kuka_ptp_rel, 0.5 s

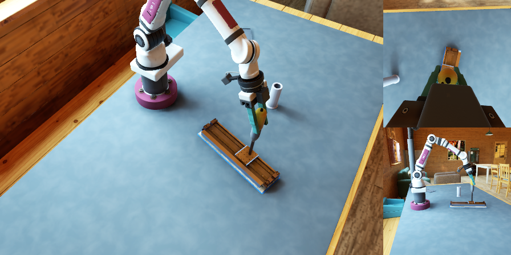R joints 10 20 104 -9 39 -12, 464 -77 203, 37 -5 -93, -15 -99 0, 34. Camera 606 -670 946, -33 51 -80, 84 55 0

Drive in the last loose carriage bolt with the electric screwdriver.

PTP_REL {A1 0.01, A2 0.25, A3 0.18, A4 0.15, A5 -0.50, A6 0.11}
GRIP(0.0)
